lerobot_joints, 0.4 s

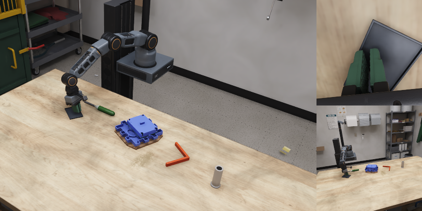R joints 101 70 52 14 62 -112, -20 -596 783, 22 1 -97, 6 -100 0, 7. Torso joints 480. Base. Camera 1179 -1848 1964, -39 74 -55, 85 51 8
{"j1.pos": 101.5, "j2.pos": 70.5, "j3.pos": 51.8, "j4.pos": 14.0, "j5.pos": 62.1, "j6.pos": -111.9, "grip.pos": 8, "t1.pos": 480.0, "forward.pos": 0.0, "left.pos": 0.0, "turn_left.pos": 0.0}

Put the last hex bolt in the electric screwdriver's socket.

{"j1.pos": 101.5, "j2.pos": 70.7, "j3.pos": 51.8, "j4.pos": 14.1, "j5.pos": 61.6, "j6.pos": -111.6, "grip.pos": 0, "t1.pos": 480.0, "forward.pos": 0.0, "left.pos": 0.0, "turn_left.pos": 0.0}
